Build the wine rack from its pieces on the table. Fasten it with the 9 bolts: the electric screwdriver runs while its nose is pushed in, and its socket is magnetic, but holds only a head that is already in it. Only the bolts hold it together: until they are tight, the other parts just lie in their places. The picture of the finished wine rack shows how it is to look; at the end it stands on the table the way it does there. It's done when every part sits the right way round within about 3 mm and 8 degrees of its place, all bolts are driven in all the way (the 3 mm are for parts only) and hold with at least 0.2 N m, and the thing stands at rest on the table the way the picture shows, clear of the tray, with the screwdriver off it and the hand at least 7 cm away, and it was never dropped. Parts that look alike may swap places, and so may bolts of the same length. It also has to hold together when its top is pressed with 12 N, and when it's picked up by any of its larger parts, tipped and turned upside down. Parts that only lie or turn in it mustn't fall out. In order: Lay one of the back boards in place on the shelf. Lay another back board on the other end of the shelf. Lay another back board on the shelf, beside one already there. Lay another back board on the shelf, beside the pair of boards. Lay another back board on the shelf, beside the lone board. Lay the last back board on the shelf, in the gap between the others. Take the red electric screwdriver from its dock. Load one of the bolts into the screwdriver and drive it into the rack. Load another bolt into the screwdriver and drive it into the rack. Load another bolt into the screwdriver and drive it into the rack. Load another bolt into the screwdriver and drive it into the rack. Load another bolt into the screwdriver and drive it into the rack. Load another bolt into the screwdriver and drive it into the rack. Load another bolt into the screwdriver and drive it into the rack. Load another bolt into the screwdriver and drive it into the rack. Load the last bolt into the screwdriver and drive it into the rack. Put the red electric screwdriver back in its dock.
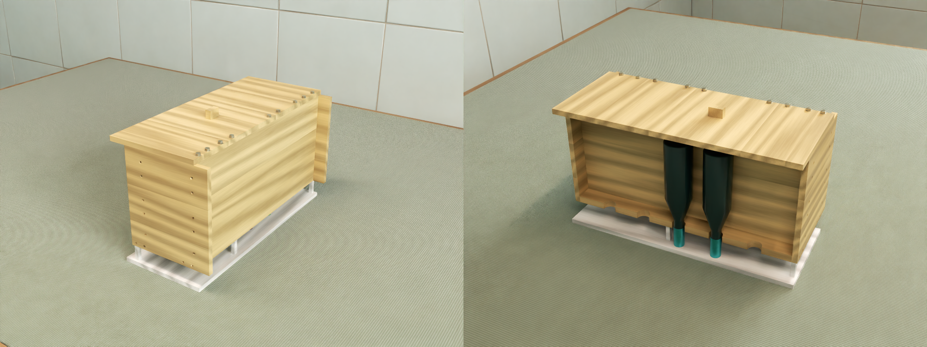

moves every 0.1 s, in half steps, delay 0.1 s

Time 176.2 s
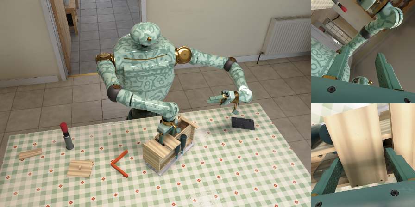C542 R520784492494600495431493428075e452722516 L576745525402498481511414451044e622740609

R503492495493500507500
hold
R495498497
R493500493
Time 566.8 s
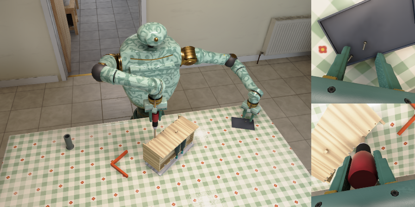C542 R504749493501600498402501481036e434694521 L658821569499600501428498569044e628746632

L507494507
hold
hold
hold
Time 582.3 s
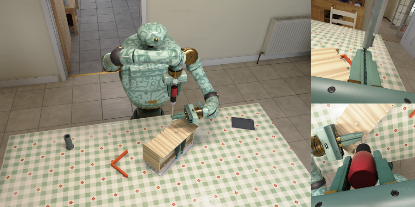C542 R527720510501600498402501481036e457679533 L524758510402508484484499599002e595787582

L499488501
L500488500
L500488500
L500486500
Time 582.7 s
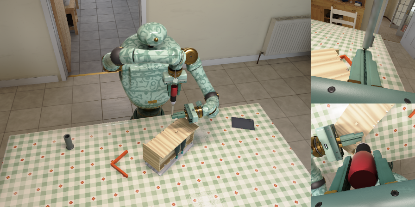C542 R527720509501600498402501481036e457679534 L524756510402508484484499599002e595786581

L499486501
L499488501
hold
hold
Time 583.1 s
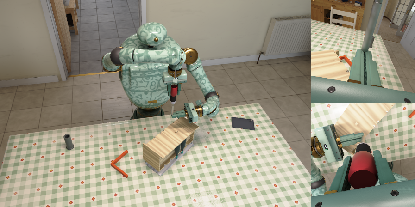C542 R527720510501600498402501481036e457679534 L524755510402508484484500599002e595786581

hold
hold
hold
hold
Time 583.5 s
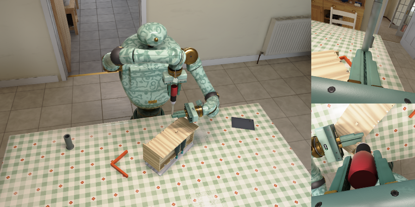C542 R527720510501600498402501481036e457679534 L524755510402508484484500599002e595786581

hold
L500502503
L498508504500500503514
L500506503500500503511
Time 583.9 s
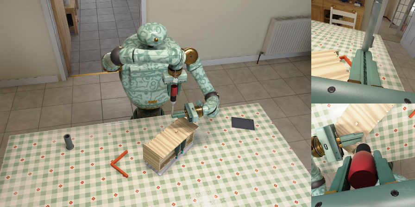C542 R527720509501600498402501481036e457679533 L524756510401507484484500599016e595786582

hold
hold
hold
hold
L503500503
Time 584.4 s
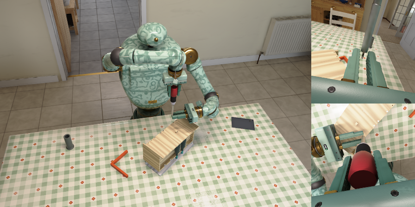C542 R527721510501600498402501481036e457680533 L524756510401507484484500599013e595787582

L515504505
R496498498 L528508507e508502515
R482506489 L531508508
R466516477 L532510512500500497505
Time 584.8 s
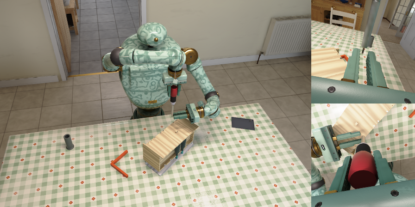C542 R526721509501600498402501481036e455680532 L528757511402507484484500599013e596787584

R450526464 L547520523506500489500
R440530457 L566530535514498482503
R435534453 L582534542518498478500
R434536452 L592536544520498474500
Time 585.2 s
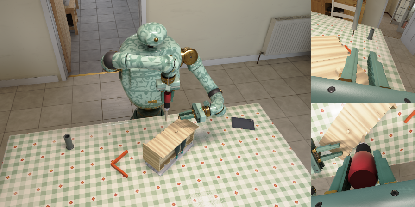C542 R515727501501600498402501481036e444683527 L540762516403517483482495598018e607782593

R434538452 L595536544520498474500e560452553
R438538456 L594536545519496473504
R454538469 L591536545519496473500
R471534480 L589534547519496473503
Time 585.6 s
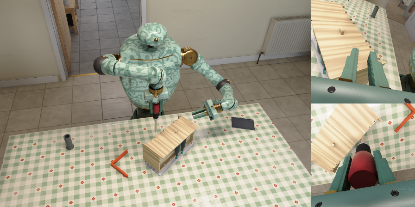C542 R502736491501600498402501481036e433688524 L560770525409537484478485596022e619770605

R486526491 L593536548519494473500
R496518498 L595538547519492473500e532440549
L594536545519492473500
R500500503 L594536545519492473505
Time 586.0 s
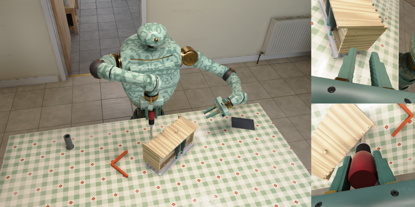C542 R499742489501600498402501481036e432691522 L579778534418556486469478592024e627757615

L595536547519492473500
L599536549517492471500e516436534
L599536546516490473500
L597536543516490473504
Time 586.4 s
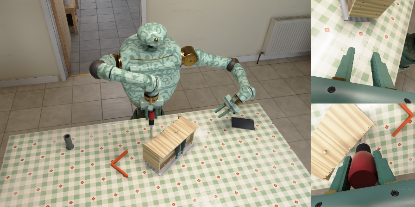C542 R499742489501600498402501481036e432691522 L600786543432573489458474587029e630744623

L598536547515490471500
L599536551515488471500
L599534554515486471500
L599530551515488471505
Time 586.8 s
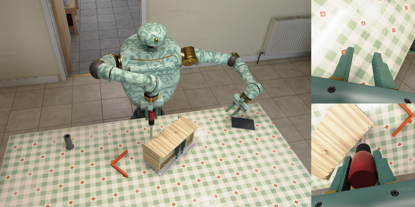C542 R499742489501600498402501481036e432691522 L623795553451587492444475579033e630742628

L599534551513488470500
L599536551513486470500
L600534550512486471500
L602532549510486469504
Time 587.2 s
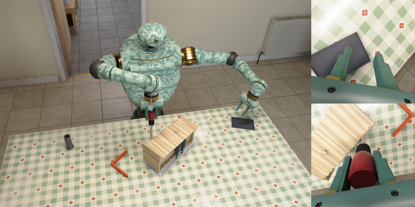C542 R499742489501600498402501481036e432691522 L641802562468595496433481572038e629742631

L600538547510486469500
L594544545509486471500
L576554537507486472500
L552560526504488475500
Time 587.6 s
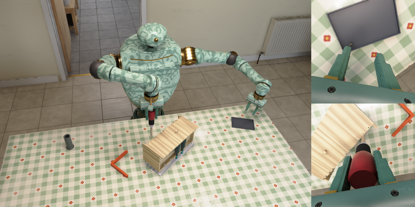C542 R499742489501600498402501481036e432691522 L662811571488599499424491564042e629743631

L528550513503492482500
L510534505502496490505
L501516501
L500504500499500499497
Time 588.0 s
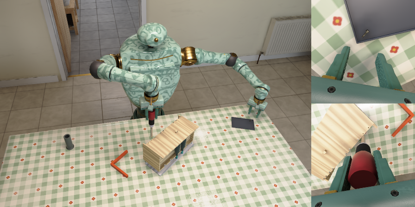C542 R499742489501600498402501481036e432691522 L667821573498600501420498560047e629745630

hold
hold
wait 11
R500498500
R500502497
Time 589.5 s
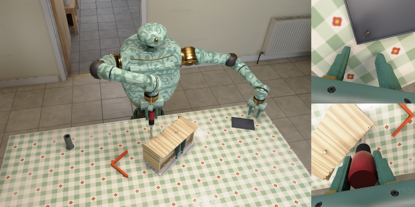C542 R499742489501600498402501481036e432691522 L667821573499600501420498560044e629745631

R499504496
R499506496
R499504496
R499504499
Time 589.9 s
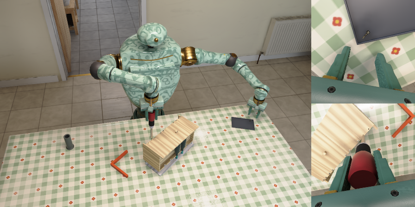C542 R499744488501600498402501481036e432692522 L667821573499600501420498560044e629745631

R500502500
hold
hold
R499498501
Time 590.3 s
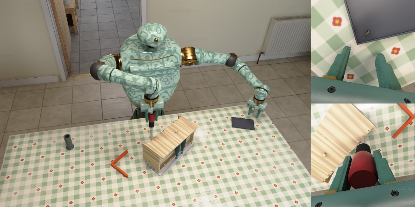C542 R499744488501600498402501481036e432692522 L667821573499600501420498560044e629745631

hold
R499502501
R500504503
R500506503
R500510500
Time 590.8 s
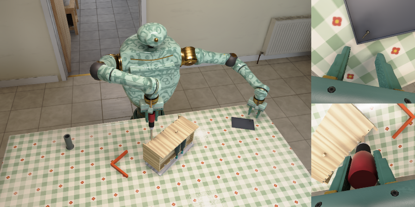C542 R499745488501600497402501481036e432692522 L667821573499600501420499560044e629745631

R500496500500500500500
hold
hold
hold
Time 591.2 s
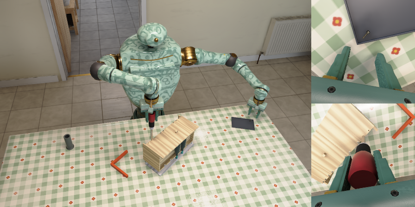C542 R499745488501600497402500481036e432692522 L667821573499600501420498560044e629745631

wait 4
R500500503
hold
R500500503
R501500504
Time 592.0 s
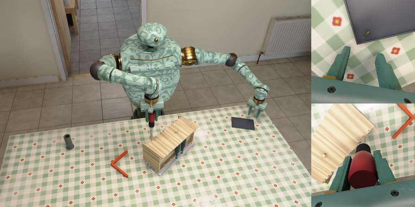C542 R499745488501600497402500481036e432692522 L667821573499600501420499560044e629745631

hold
hold
R501498499
R500498497
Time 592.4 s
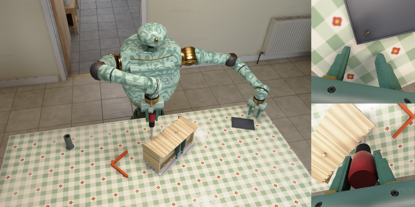C542 R500745488501600498402500481036e432692522 L667821573499600501420498560044e629745631

R499502499
R499504501500500500500
R499504501
R499502501
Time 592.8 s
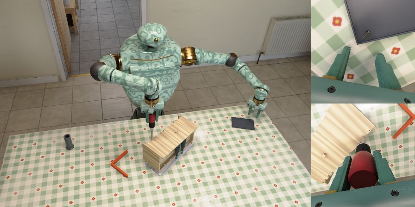C542 R500746488501600498402500481036e432693521 L667821573499600501420498560044e629745631

R499502501
hold
hold
hold
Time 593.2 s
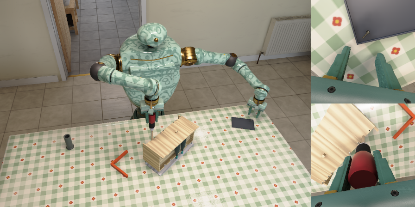C542 R499747488501600498402501481036e432693521 L667821573499600501420498560044e629745631

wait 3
R497498503
hold
R496500504
hold
R498500504
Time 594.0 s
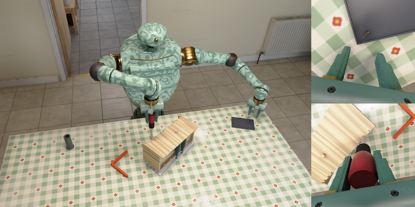C542 R499747488501600497402501481036e431693521 L667821573499600501420498560044e629745631

hold
R499500501
R500500497
hold
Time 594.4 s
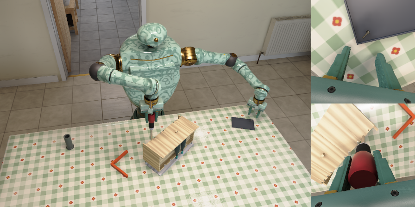C542 R499747488501600497402501481036e431693521 L667821573499600501420498560044e629745631

hold
hold
hold
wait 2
R501500499
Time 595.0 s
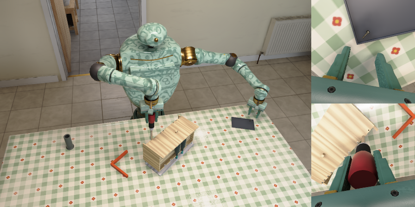C542 R499747488501600498402500481036e432693521 L667821573499600501420499560044e629745631

hold
R501498499
R500498497
R500500497
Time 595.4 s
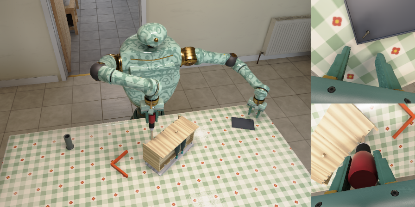C542 R499747488501600498402501481036e432693521 L667821573499600501420499560044e629745631

hold
R499498501
R497498503
hold
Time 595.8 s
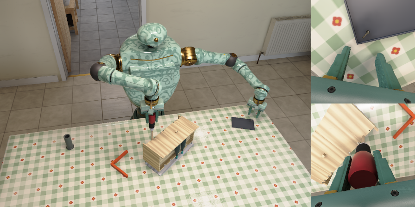C542 R499747488501600498402501481036e432693521 L667821573499600501420498560044e629745631

hold
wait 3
R500500503
R500500506
hold
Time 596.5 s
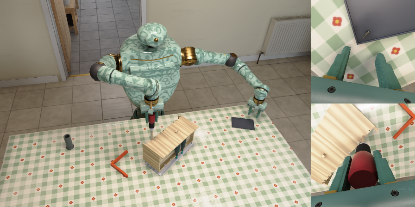C542 R499747488501600497402500481036e432693521 L667821573499600501420498560044e629745631

R498500504
hold
R498498504
R500498503
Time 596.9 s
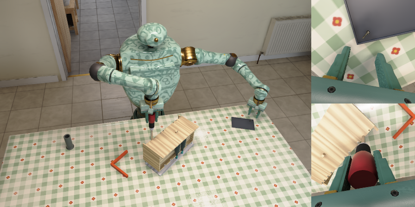C542 R499747489501600497402501481036e431693521 L667821573499600501420498560044e629745631

R499500499
R499500496
hold
hold
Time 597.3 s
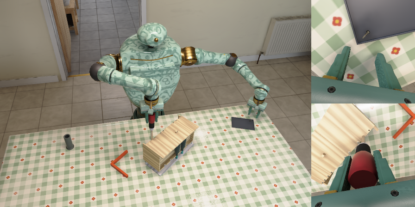C542 R499747488501600498402501481036e432693521 L667821573499600501420499560044e629745631

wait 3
R500502500
R500506500
hold
hold
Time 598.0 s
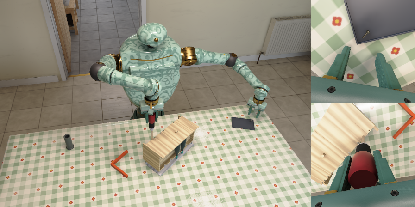C542 R499747488501600498402501481036e432694521 L667821573499600501420499560044e629745631

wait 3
R499506501
R500508500
R499508499
hold
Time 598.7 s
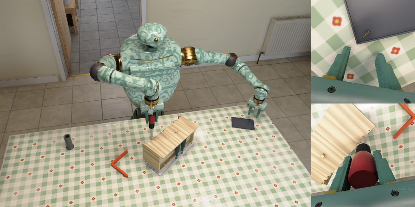C542 R499748488501600498402501481036e432694521 L667821573499600501420499560044e629745631

R499508499
hold
R500508500
hold
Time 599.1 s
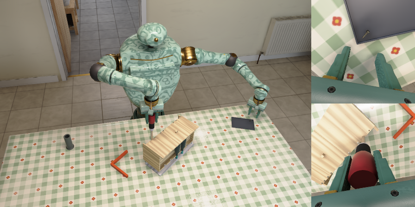C542 R499748488501600498402501481036e432694521 L667821573499600501420499560044e629745631

R500508500
R499508499
hold
R499508499
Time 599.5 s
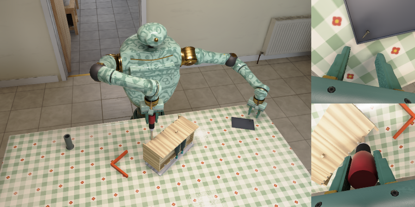C542 R499748488501600498402501481036e432694521 L667821573499600501420499560044e629745631

R499510499
hold
hold
hold
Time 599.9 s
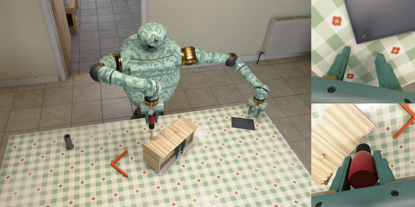C542 R499748488501600498402501481036e432694521 L667821573499600501420499560044e629745631

hold
hold
hold
hold
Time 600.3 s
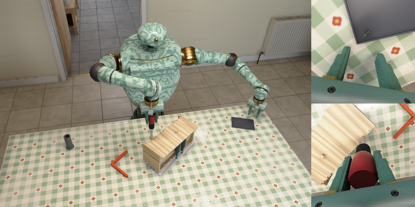C542 R499748488501600498402501481036e432694521 L667821573499600501420499560044e629745631

hold
hold
hold
R500510500
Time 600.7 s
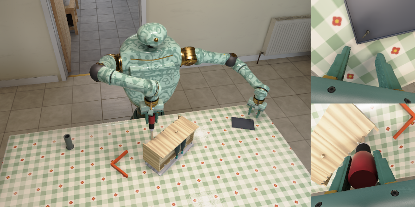C542 R499748488501600498402501481036e432694521 L667821573499600501420499560044e629745631

hold
L496500496500500500487
L487506485500502500500
L479512473500506500484
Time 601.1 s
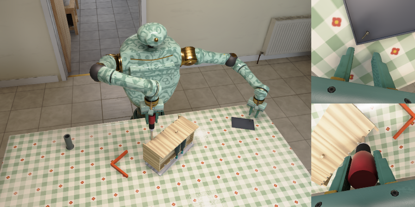C542 R499748488501600498402500481036e432694521 L665822571499600501421498561017e629745630

R499508499 L475516466500506500500
L477518467500506500497
R499508499 L483516478
R499510499 L491516490
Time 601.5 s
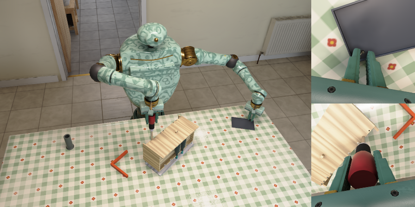C542 R499749488501600498402501481036e432694521 L661825565499600501423498564012e629746626

L497514497
L501512501
L501506501500502500500
hold
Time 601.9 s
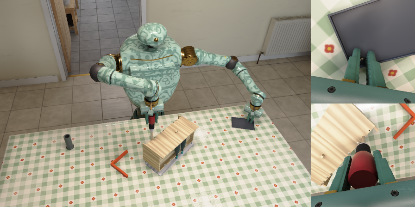C542 R499749488501600498402501481036e431694521 L661827565499600501423498564012e629747626

hold
hold
hold
hold
